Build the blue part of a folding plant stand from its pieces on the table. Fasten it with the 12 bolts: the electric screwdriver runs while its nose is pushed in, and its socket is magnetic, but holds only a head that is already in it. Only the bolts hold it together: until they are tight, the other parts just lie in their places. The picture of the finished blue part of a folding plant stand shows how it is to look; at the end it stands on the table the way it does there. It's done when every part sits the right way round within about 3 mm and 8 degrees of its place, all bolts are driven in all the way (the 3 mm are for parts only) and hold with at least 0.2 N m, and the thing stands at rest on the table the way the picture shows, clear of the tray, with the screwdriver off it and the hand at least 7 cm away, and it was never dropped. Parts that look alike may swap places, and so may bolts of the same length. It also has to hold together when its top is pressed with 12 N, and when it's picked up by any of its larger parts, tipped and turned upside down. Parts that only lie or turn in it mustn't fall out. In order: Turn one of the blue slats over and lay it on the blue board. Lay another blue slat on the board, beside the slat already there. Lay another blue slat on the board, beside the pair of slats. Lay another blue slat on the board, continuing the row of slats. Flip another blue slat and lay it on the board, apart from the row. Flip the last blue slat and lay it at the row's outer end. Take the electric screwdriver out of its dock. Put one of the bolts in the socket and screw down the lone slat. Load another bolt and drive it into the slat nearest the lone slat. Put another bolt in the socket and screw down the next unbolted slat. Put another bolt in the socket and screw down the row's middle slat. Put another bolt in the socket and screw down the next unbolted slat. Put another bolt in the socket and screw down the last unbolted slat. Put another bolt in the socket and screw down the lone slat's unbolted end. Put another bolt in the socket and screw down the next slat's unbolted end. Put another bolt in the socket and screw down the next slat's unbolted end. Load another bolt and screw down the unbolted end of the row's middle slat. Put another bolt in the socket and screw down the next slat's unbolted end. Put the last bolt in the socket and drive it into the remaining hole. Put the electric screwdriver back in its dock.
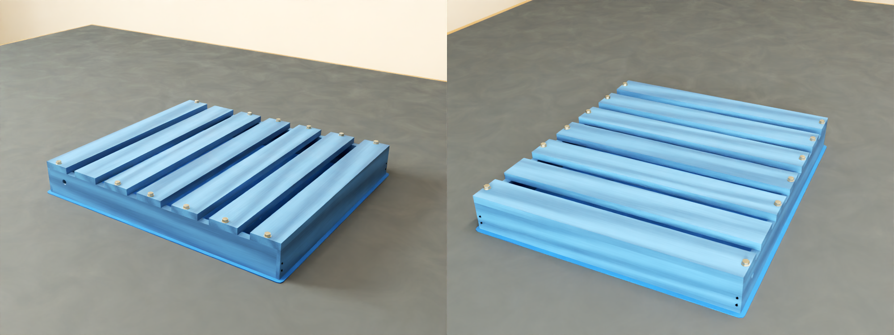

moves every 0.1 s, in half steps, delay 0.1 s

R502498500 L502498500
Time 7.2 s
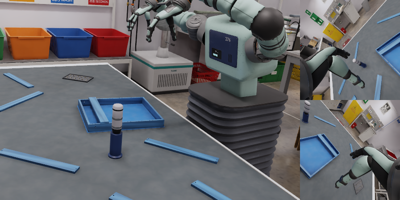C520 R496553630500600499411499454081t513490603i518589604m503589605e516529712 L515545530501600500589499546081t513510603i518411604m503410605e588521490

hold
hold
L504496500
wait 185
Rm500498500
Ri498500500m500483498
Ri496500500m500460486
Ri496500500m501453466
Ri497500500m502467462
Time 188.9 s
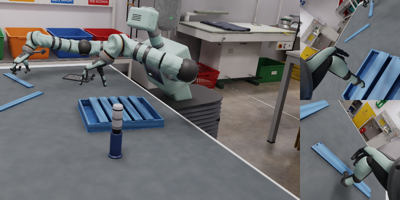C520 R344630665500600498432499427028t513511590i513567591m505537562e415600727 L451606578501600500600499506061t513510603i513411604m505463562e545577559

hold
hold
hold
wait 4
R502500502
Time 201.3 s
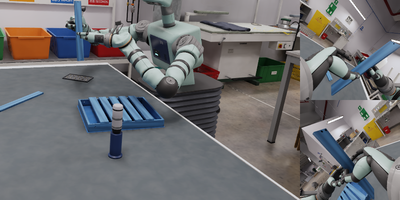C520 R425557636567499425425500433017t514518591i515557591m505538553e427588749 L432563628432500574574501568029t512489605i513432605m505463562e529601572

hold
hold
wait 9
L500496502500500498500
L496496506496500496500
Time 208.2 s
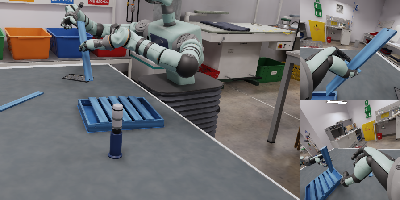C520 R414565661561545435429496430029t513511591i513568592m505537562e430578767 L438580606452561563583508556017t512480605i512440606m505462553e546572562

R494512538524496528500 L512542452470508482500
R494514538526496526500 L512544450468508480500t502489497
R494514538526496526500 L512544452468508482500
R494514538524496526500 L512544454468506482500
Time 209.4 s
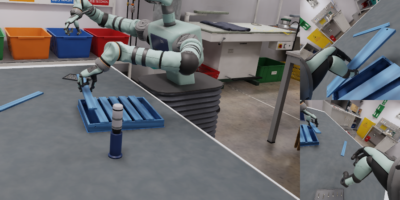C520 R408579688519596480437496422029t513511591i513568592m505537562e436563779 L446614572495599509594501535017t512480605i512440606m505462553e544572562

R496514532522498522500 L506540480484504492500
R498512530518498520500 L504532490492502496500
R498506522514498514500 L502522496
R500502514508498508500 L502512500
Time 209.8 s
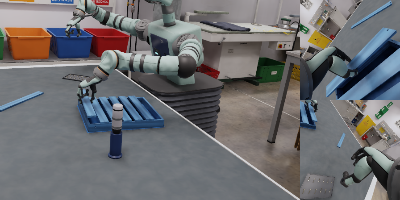C520 R406582695502600495439498421029t513511591i513568592m505537562e438561782 L447623568501600500594499533017t512480605i512440606m505462553e543575563

R502500506504500504500 L502504502
hold
R502498502
hold
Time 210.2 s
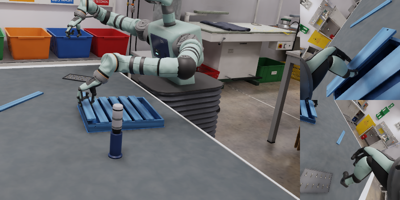C520 R406583696500600498439498421029t513511591i513568592m505537562e438561783 L447624568500600500594500533017t512480605i512440606m505462553e543576563

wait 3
Li502511497
hold
Lt501489498
hold
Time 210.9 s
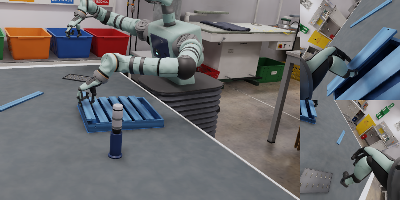C520 R406583696500600498439498421029t513511591i513568592m505537562e438561783 L447624568500600500594500533017t512480605i513441605m505462553e543576563

hold
Li501510498
hold
hold
Lt502489498
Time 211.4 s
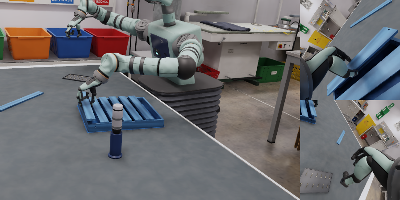C520 R406583696500600498439498421029t513511591i513568592m505537562e438561783 L447624568500600500594500533017t512480605i513441605m505462553e543576563

hold
L502498502498500500500
L504502502
L504506504496498500500
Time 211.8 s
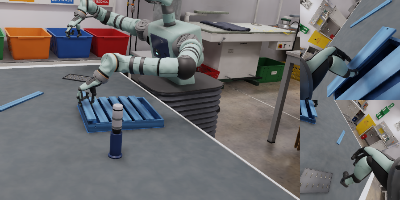C520 R406583696500600498439498421029t513511591i513568592m505537562e438561783 L447625568500600499594500533017t513480605i513440605m505462553e543576563

L504510506494496500500
L504514506494496500500
L504512502
L504510502e494502500
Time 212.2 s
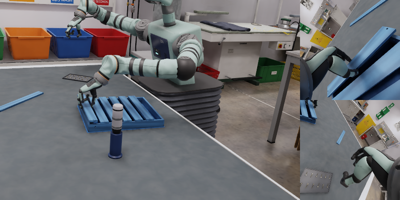C520 R406583696500600498439498421029t513511591i513568592m505537562e438561783 L447628568501600496594501535017t513480605i513440605m505462553e543578563

L502508502
L502504500
hold
L502500502
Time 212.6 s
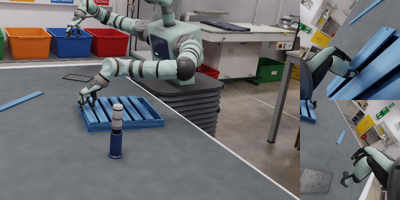C520 R406583696500600498439498421029t513511591i513568592m505537562e438561783 L447630568501600496594501535017t513480605i513441605m505462553e543577563

Lt500489498
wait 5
L502500500
L500500500500504500500
L500500498500506500500
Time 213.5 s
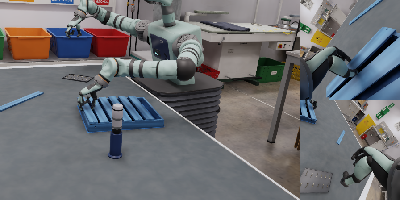C520 R406583696500600498439498421029t513511591i513568592m505537562e438562783 L447630569501600496594501535017t513480605i513441605m505462553e543578563

L500500498500506500500
hold
hold
L502500500500498500500
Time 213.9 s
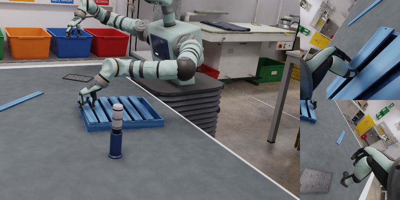C520 R406583696500600498439498421029t513511591i513568592m505537562e438562782 L447630568500600496595501532017t514481605i513441605m505462553e543578563

hold
hold
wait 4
L502500500498502500500
L502500500498504500500
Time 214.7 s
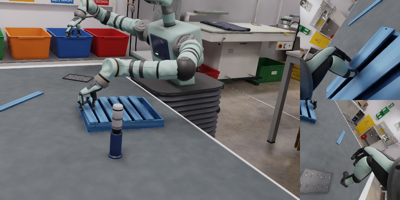C520 R406583696500600498439498421029t513511591i513568592m505537562e438562782 L447630568501600496595501532017t514481605i513441605m505462553e543578563

L500500498500506500500
L500500498500506500500
L502500498500504500500t499488497
hold
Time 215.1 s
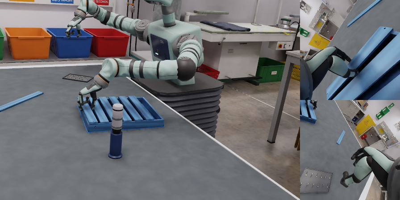C520 R406583696500600498439498421029t513511591i513568592m505537562e438562782 L447630568500600495596501529017t514481605i513441605m505462553e543577563

L502500500500498500500
hold
hold
hold
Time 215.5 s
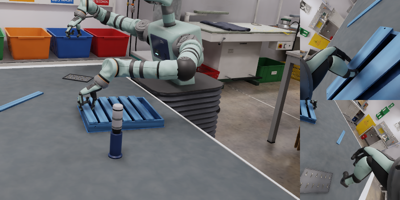C520 R406583696500600498439498421029t513511591i513568592m505537562e438562782 L447630568500600495596501530017t514481605i513441605m505462553e543578563

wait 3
L502500500500502500500t498489498
L502500500500504500500
L502500500500504500500
L502500500500506500500
hold
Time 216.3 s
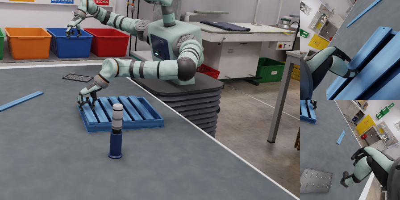C520 R406583696500600498439498421029t513511591i513568592m505537562e438561783 L447630568500600495596501527017t514481605i513441605m505462553e543577563

L502500498500500500500
L502500500500498500500
L502500500
hold
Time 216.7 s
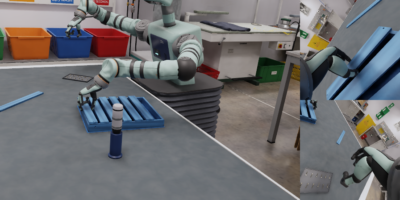C520 R406583696500600498439498421029t513511591i513568592m505537562e438561783 L447630568500600496596501527017t514481605i513441605m505462553e543578563

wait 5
L502500500500504500500
L502500500500506500500
hold
L502500500500504500500t497489497
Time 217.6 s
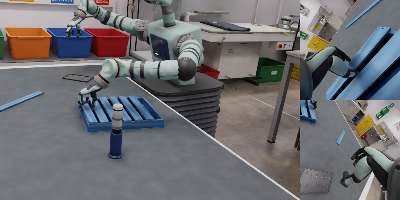C520 R406583696500600498439498421029t513511591i513568592m505537562e438561783 L447630568500600496597501525017t514481605i513441605m505462553e543577563

L502500500500502500500
hold
hold
hold
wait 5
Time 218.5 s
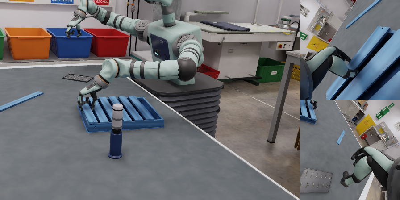C520 R406583696500600498439498421029t513511591i513568592m505537562e438561783 L447630568500600496597501524017t514481605i512441605m505462553e544578563

L504500500500502500500
L504500502500504500500
L504500502500506500500t496489498i502511498
hold
L502500500
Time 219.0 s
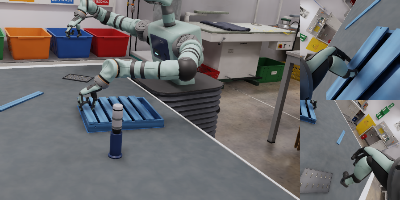C520 R406583696500600498439498421029t513511591i513568592m505537562e438561783 L447630568500600496598501522017t513480605i513440606m505462553e544577563

L502500500500500500500
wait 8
L502500502498504500500
L504500502498506500500
hold
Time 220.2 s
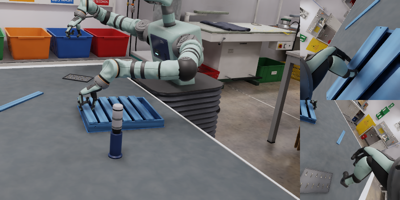C520 R406583696500600498439498421029t513511591i513568592m505537562e438561783 L447630568499600495598502520017t513480605i513440606m505462553e544577562

hold
hold
L502498500
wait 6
L502500502
L500500502500502500500
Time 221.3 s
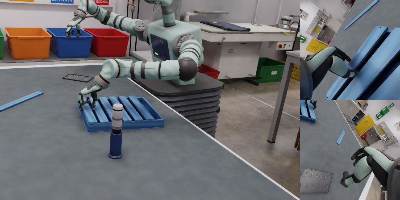C520 R406583696500600498439498421029t513511591i513568592m505537562e438561783 L447630568499600495598502520017t512480605i513440606m505462553e544577562

L500498502500504500500
Lt498490497
hold
hold
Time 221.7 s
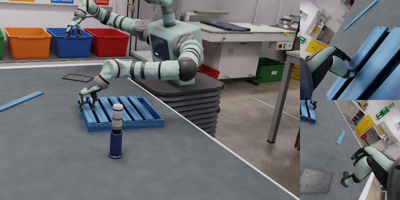C520 R406583696500600498439498421029t513511591i513568592m505537562e438561783 L447630568500600495598501519017t512480605i513440606m505462553e544578563

L502498502500500500500t498489498
hold
hold
hold
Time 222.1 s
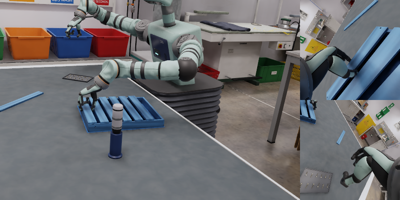C520 R406583696500600498439498421029t513511591i513568592m505537562e438561783 L447630569500600495598501519017t512480605i513440606m505462553e544578563

hold
hold
Lt499489498
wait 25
Lt499490498
hold
hold
hold
hold
hold
hold
hold
hold
hold
hold
hold
hold
hold
Lt500490498
hold
hold
hold
hold
hold
hold
hold
hold
hold
hold
hold
hold
hold
hold
hold
hold
hold
hold
hold
hold
hold
Lt499491498i501510498
L502496500t500496499i501504499
L500496500t500501500i500499500
Li500499500
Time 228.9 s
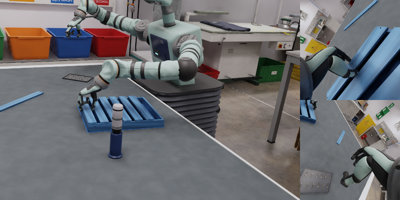C520 R406583696500600498439498421029t513511591i513568592m505537562e438561783 L447630568500600495598501519018t513481605i513440606m505462553e544578563

Lt500502500i500498500
Lt500502500i500498500
Lt500505500i500496500
L502492500i500497500
L502488500t499506500
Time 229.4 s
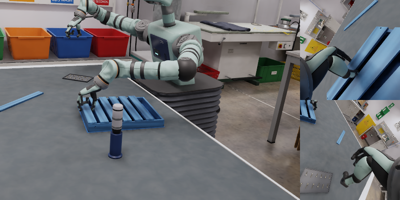C520 R406583696500600498439499421029t513511591i513568592m505537562e438561783 L447630568500600495598501519022t513483605i513436606m505462553e544577563

L504484502
L504480502t499505500
L502472500t500505500
L502466500
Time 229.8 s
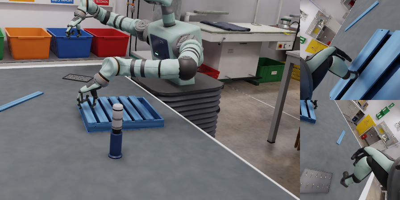C520 R406583696500600498439498421029t513511591i513568592m505537562e438561783 L447625568500600495598501519027t513488605i513435606m505462553e544576562

L502474500t500499500i500501500m500501504
L502488500t500497500m500502506
Lm500502506
Lt500498500m500500505
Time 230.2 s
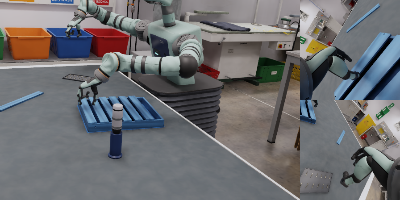C520 R406583696500600498439499421029t513511591i513568592m505537562e438561783 L447623568500600495598501519024t513487605i513436606m505464558e544574562

Lm500499504
Lt500499500
hold
hold
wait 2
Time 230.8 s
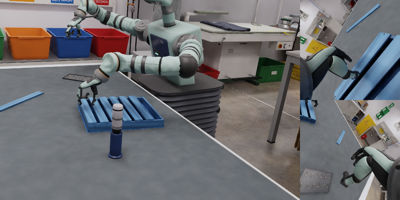C520 R406583696500600498439498421029t513511591i513568592m505537562e438561783 L447623568500600495598501519024t513486605i513436606m505463562e544574562

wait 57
R500498498 L504492504
R498502492498504500500 L508484508502502500500
R496510484494508498500 L514470512
R492518472490514498500 L522448520502504500500
R484524460486522498500 L530430530502508498500
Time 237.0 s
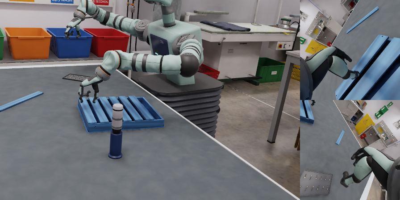C520 R405585693501600495436497423029t513511591i513568592m505537562e436564780 L449619570499600496598501517024t513485605i513436606m505463562e547571562

R480530450482526496500 L534420536502510498500
R480534446480528496500 L536414538502508498500
R480534444480530496500 L536412538504508498500
R480534444480530496500 L536412538504510498500
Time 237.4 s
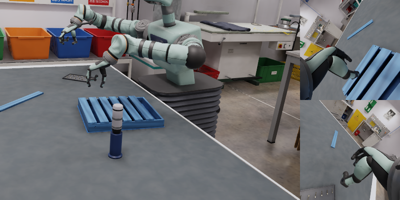C520 R400592681502598482421491439029t513511591i513568592m505537562e431571772 L456601578500600497599500511024t513485605i513436606m505463562e553561562

R482536444480528496500 L534420534504510498500
R482536444480528496500 L528434528
R480536446480530496500 L520452520502504500500
R480534446480530498500 L512470512502504500500
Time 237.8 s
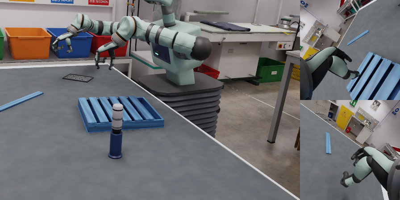C520 R396600668501595467410487459029t513511591i513568592m505537562e428580762 L463586585500600499600500506024t513485605i513436606m505463562e556555563

R482534444480530498500 L506486504
R480536442480530496500
R480536444480530496500
R480536444480530496500
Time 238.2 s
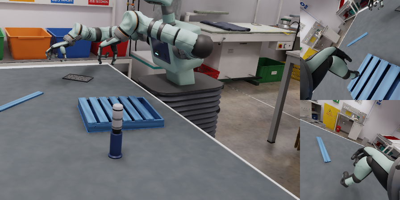C520 R391609654496589454402486483029t513511591i513568592m505537562e428589749 L464583585500600500600500504024t513485605i513436606m505463562e556554563

R480536444480530496500
R480536446480530498500
R480536446480530498500
R482536444480530496500
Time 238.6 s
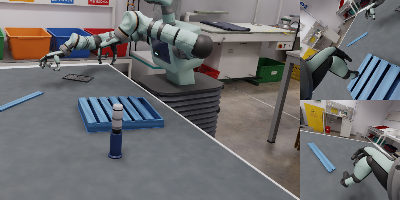C520 R385618639486581442401490510029t513511591i513568592m505537562e430597734 L464584585500600500600500504024t513485605i513436606m505463562e556554563

R482534444480530496500
R482532448482528496500
R484530454484526498500
R488524462486522498500
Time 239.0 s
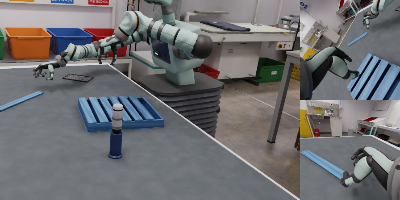C520 R381625628478574437404496529029t513511591i513568592m505537562e435601719 L464584585500600500600500504024t513485605i513436606m505463562e556554563

R494516476490514498500
R498506488494508500500
R500500496
hold
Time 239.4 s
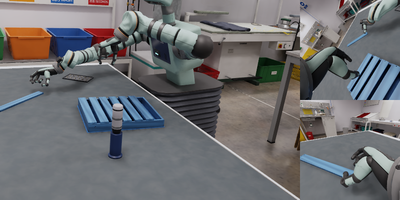C520 R379628622473570434407499538029t513511591i513568592m505537562e438602713 L464584585500600500600500504024t513485605i513436606m505463562e557554563

hold
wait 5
R502498504
R502504504
R500512502
